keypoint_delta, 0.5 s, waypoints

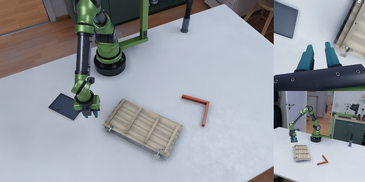R -197 878 518, 0 100 10, 100 0 5, 30. Camera 967, 0 81 59, 100 0 0

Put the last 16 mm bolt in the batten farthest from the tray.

R425510546527500439493500497
